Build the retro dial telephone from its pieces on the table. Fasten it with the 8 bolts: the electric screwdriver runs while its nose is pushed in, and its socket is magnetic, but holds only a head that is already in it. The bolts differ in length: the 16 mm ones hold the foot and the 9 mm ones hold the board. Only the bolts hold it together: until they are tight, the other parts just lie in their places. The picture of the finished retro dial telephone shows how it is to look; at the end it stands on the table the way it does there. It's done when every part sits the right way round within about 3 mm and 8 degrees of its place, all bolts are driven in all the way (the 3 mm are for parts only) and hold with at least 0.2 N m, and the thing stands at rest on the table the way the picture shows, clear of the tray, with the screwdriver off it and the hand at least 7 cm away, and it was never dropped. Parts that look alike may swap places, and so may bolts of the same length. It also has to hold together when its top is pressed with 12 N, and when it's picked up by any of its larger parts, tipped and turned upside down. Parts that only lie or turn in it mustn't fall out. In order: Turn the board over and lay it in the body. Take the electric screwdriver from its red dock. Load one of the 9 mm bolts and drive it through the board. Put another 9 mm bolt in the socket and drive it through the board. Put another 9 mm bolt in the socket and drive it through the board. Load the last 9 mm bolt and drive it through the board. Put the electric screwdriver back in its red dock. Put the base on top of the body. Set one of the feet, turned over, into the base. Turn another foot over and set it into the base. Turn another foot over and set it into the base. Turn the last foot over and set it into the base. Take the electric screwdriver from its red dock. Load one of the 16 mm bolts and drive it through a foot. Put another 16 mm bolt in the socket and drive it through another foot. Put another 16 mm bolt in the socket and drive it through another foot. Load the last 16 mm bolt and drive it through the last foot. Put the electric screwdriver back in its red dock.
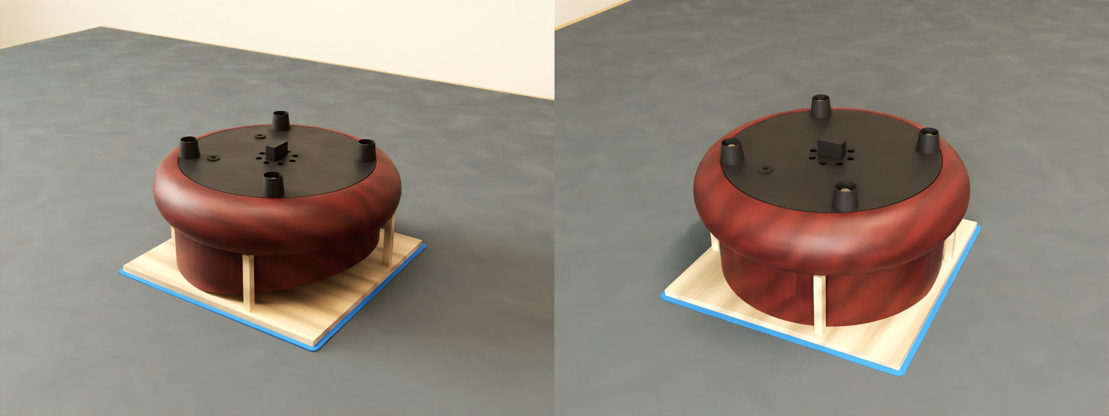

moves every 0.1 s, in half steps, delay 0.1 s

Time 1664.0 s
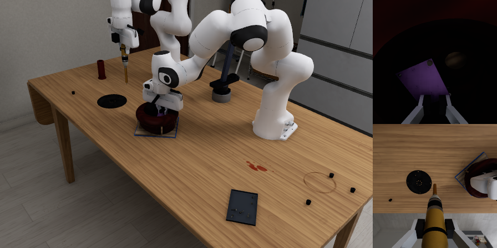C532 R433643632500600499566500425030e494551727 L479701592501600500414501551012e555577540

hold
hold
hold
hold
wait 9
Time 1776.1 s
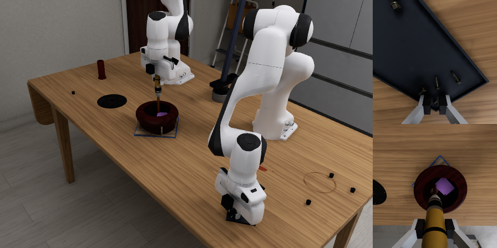C532 R474662594499600500566500425030e482552696 L546713450495600497553500415012e575578524

L500502500
hold
hold
hold
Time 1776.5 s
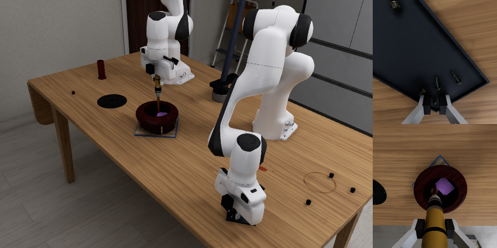C532 R474662594499600500566500425030e482552696 L546713450495600497553500415012e575578523

hold
hold
hold
L500500500500500500488
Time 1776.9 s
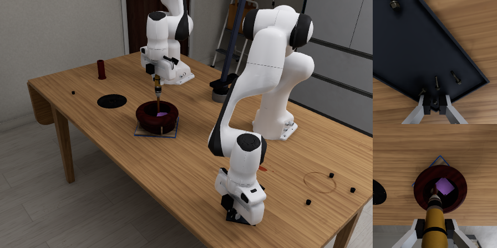C532 R474662594499600500566500425030e482552696 L546713450495600497553500415012e575578523

hold
hold
hold
hold
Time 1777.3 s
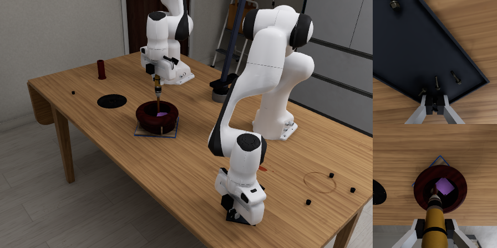C532 R474662594499600500566500425030e482552696 L546713450495600497553500415006e575578523

hold
hold
hold
hold
